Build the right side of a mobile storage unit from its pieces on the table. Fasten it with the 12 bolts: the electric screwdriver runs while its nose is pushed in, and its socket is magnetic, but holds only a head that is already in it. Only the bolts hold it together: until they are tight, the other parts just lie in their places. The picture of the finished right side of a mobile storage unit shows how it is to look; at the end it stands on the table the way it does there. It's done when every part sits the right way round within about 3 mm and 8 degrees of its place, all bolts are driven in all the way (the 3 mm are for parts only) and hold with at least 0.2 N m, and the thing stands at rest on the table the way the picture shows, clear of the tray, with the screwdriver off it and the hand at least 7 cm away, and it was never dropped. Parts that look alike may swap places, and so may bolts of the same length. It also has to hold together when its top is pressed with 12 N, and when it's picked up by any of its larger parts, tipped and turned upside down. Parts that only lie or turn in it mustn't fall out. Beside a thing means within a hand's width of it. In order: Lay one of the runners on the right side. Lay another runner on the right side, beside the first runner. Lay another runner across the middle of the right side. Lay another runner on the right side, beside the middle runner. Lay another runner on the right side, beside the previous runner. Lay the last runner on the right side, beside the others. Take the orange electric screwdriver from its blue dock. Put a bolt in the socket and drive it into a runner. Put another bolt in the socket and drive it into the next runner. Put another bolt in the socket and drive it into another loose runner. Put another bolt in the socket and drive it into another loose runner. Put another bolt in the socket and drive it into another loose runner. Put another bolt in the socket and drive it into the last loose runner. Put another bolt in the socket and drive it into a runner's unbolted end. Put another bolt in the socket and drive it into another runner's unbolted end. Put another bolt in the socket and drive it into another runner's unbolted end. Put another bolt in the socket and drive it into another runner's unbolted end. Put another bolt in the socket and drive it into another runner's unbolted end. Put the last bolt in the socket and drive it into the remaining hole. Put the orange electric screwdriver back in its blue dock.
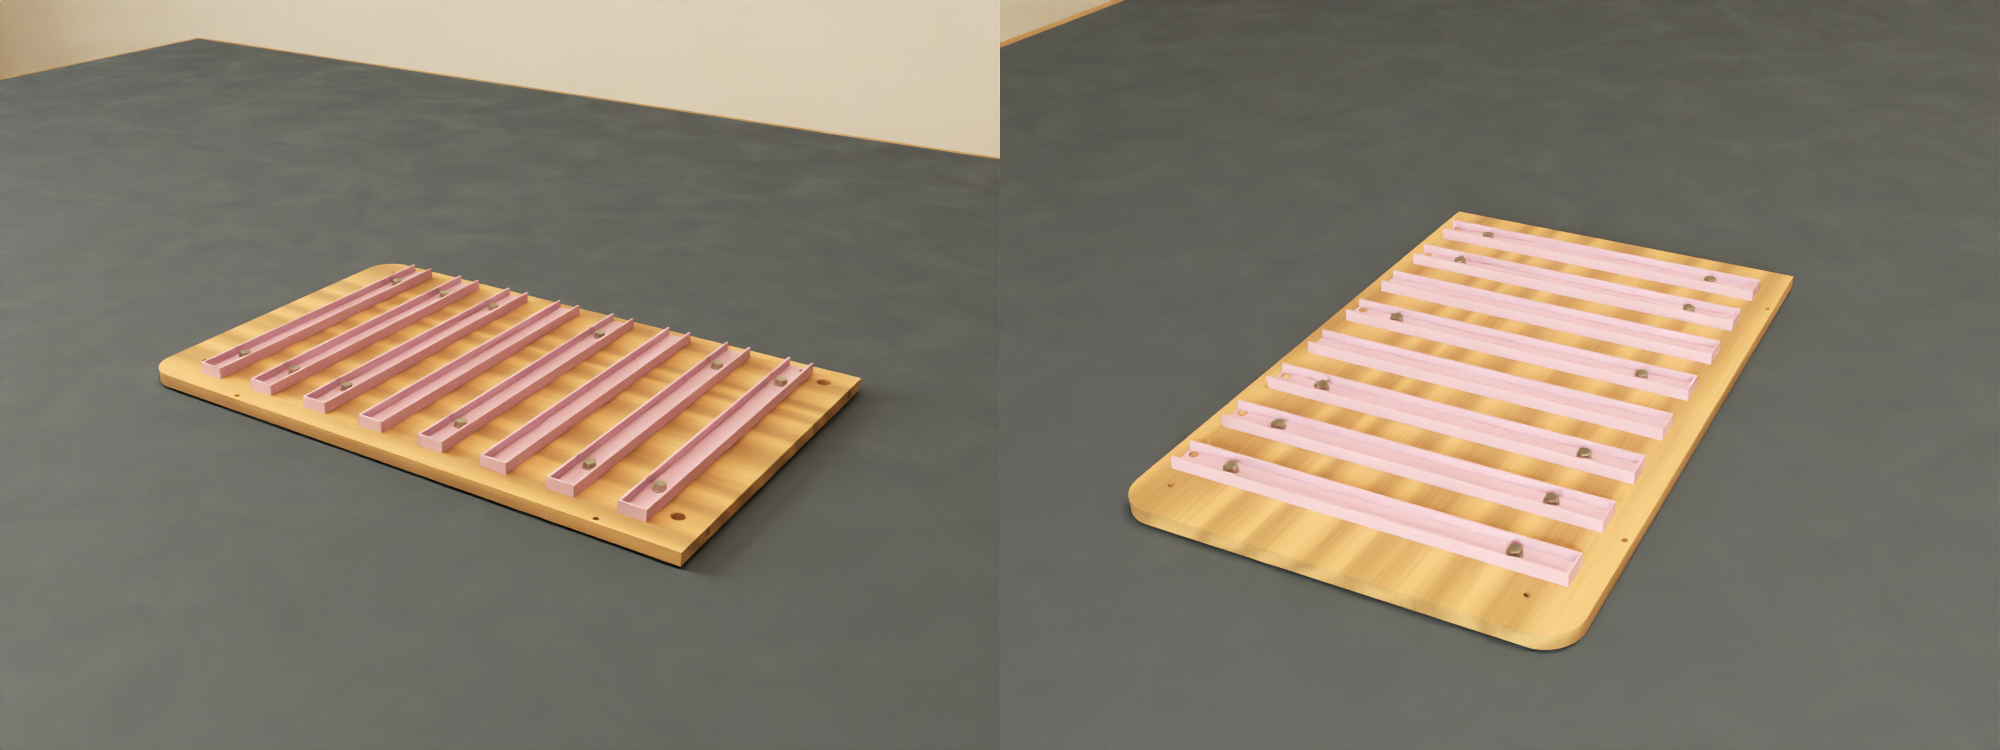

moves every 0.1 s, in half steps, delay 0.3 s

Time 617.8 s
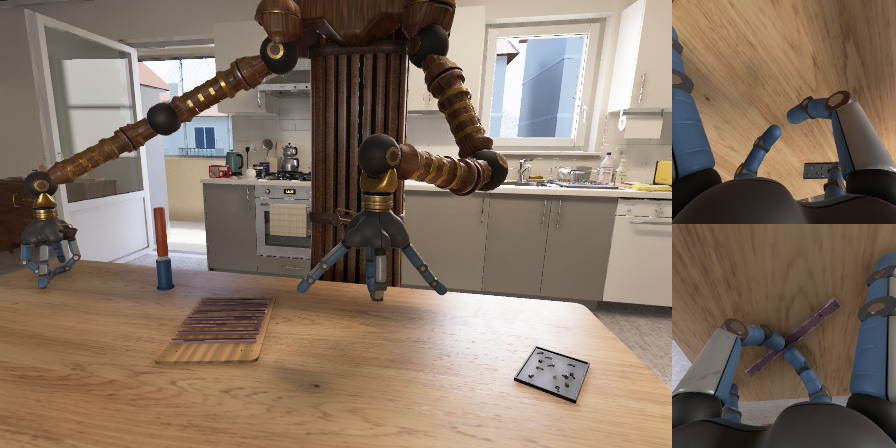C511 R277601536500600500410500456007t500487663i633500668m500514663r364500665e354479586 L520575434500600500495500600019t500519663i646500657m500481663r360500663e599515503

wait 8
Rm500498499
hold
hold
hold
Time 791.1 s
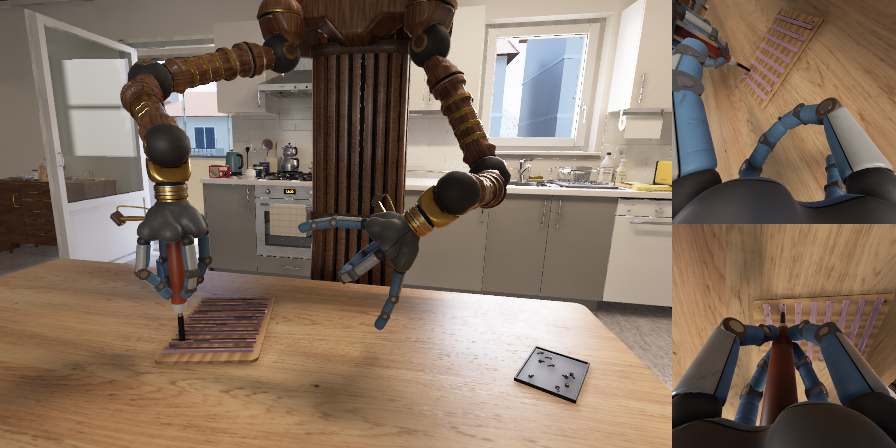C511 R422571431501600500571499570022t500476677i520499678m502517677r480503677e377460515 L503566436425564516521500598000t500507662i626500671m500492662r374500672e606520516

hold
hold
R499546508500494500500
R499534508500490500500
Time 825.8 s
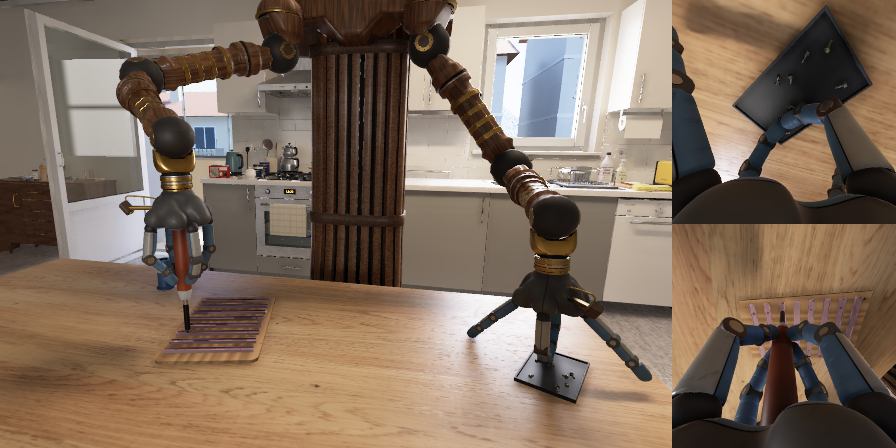C511 R422568440502600500573499569022t500476677i520499678m502517678r480503677e369457522 L605602420505600495437500422000t500507663i646500657m500492663r353501657e625515524

R504498504 Li492500506
R499498506 L502500504i492500506
R497496506 L502498504i492500505r508500507
R496496504 Li493500505r509500507
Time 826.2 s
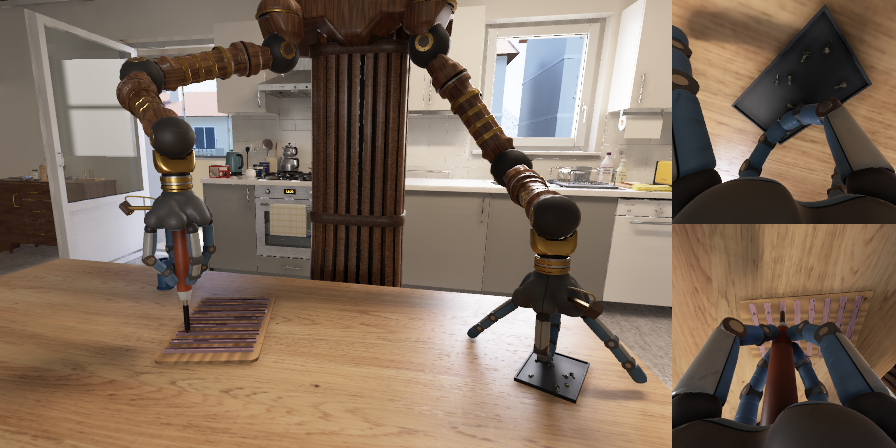C511 R422568440502600500573499569022t500475677i520499678m502517678r480503677e369457521 L605602420505600496437500422000t500507662i638500664m500492662r355500658e625515524

Li495500503r509500507
R498498500 Li496500502
R498498498
R502498498 L504500500
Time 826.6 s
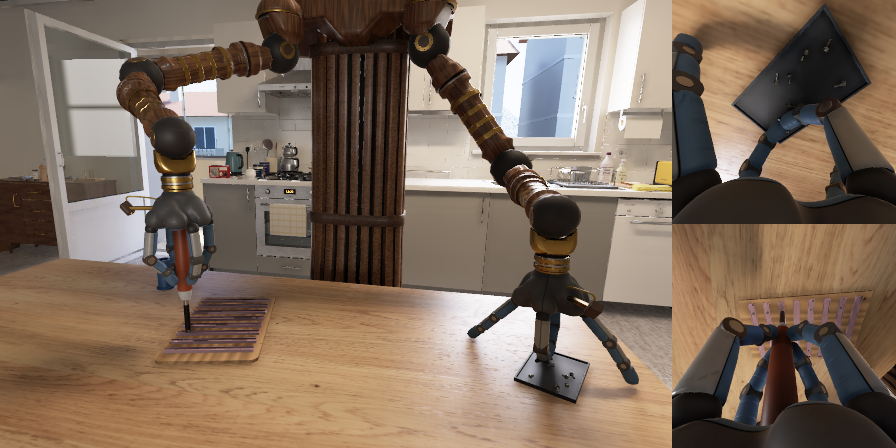C511 R421568440502600500573499569022t500476677i520499678m501517678r480503677e369457522 L604601420504600496437500422000t500507662i629500670m500492662r358501661e625515524

R506498499
R508498501
R505498507
R501500506
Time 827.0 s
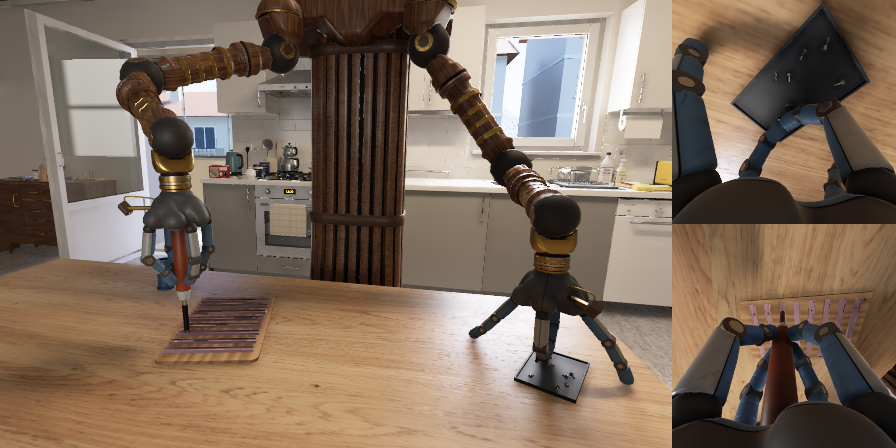C511 R421568440502600500573499569022t500475677i520499678m502517678r480503677e369457521 L604601420504600496437500422000t500507662i626500672m500492662r361501663e625515524

R496500504
Ri459501469r538494471
R498502500
hold
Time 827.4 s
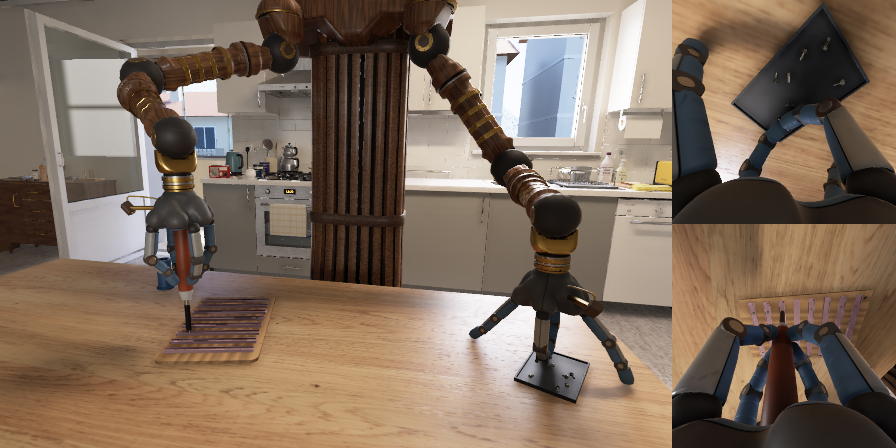C511 R422568440502600500573499569022t500476677i520499678m501517678r480503677e369457522 L604601421504600496437500422000t500507662i626500672m500492662r361501663e625515524

hold
hold
hold
hold
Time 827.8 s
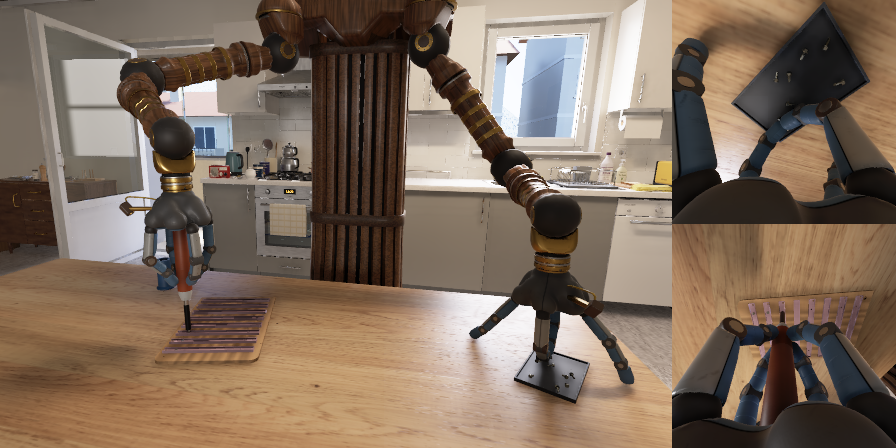C511 R422568440502600500573498569022t500476677i520499678m502517678r480503677e369457522 L604601420504600496437500422000t500507662i626500672m500492662r361501663e625515524

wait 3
R500496502
R498490502
R500484500
R504478500e503486492
R506484501
R504492500
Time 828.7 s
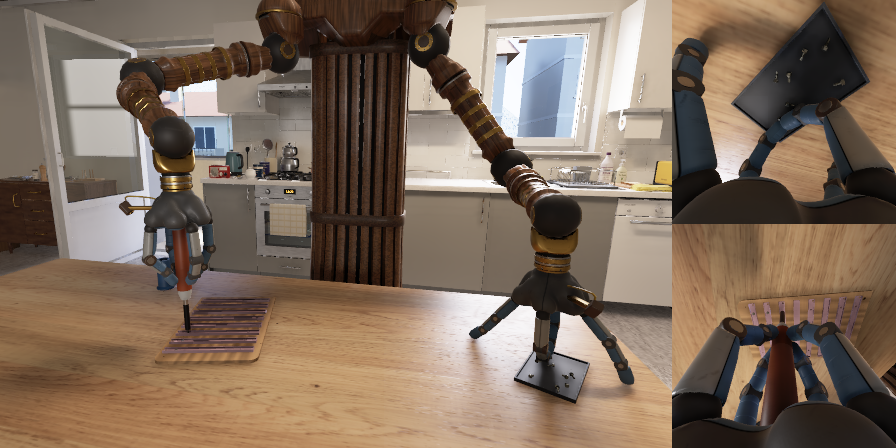C511 R421567440502600500573499569022t500475677i520499678m502517678r480503677e369457522 L604601420504600497437500422000t500507662i626500672m500492662r361500663e625515524

R502496502
hold
Rm502462472
hold
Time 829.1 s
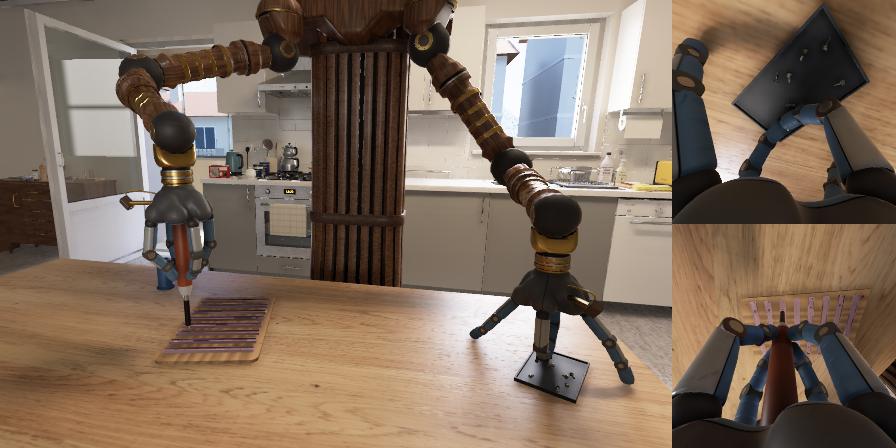C511 R422565440502600500573499569022t500475677i520499678m502517678r480503677e369455521 L604601420504600496437500422000t500507662i626500672m500492662r361501664e625514524

R500496502
hold
hold
hold
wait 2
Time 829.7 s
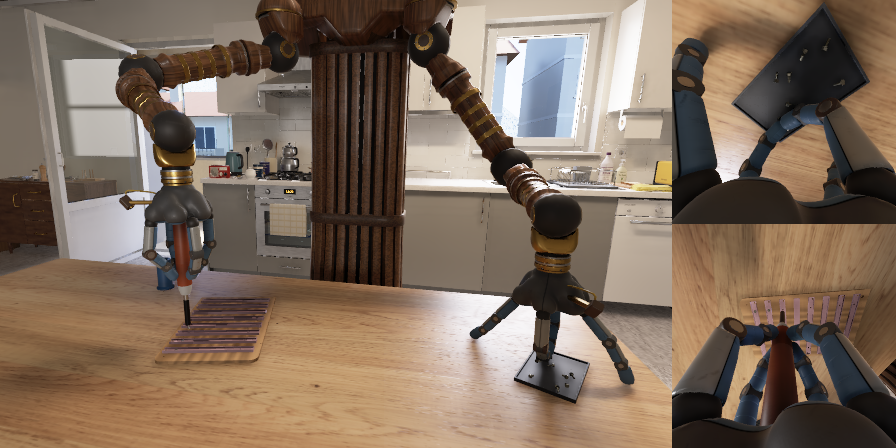C511 R422565440502600500573499569022t500475677i520499678m502517678r480503677e369455521 L604601420504600496437500422000t500507662i626500672m500492662r361501664e625514524

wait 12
Rm502462471
hold
hold
hold
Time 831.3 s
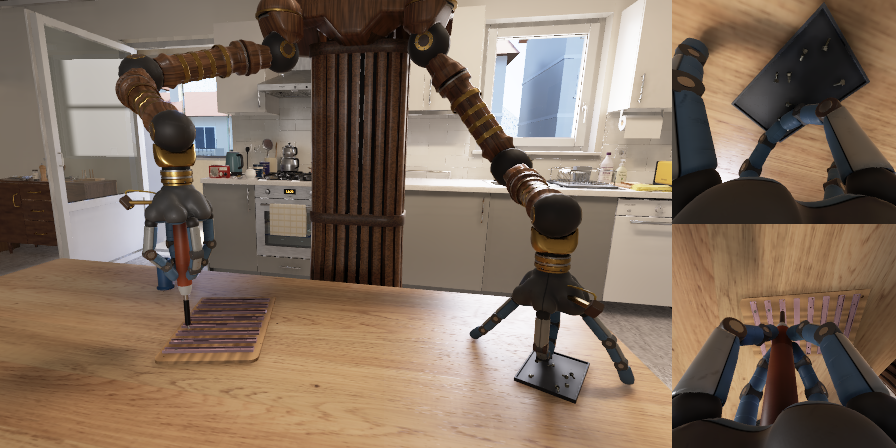C511 R422565440502600500573499569022t500475677i520499678m502517678r480503677e369455521 L604601420504600496437500422000t500507662i626500672m500492662r361501664e625514524

hold
hold
hold
hold
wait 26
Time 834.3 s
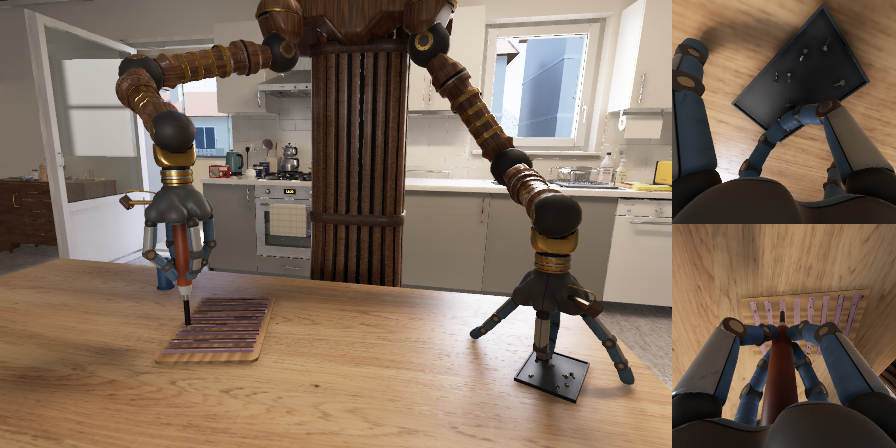C511 R422565440502600500573499569022t500475677i520499678m502517678r480503677e369455521 L604601420504600496437500422000t500507662i626500672m500492662r361501664e625514524

hold
hold
hold
hold
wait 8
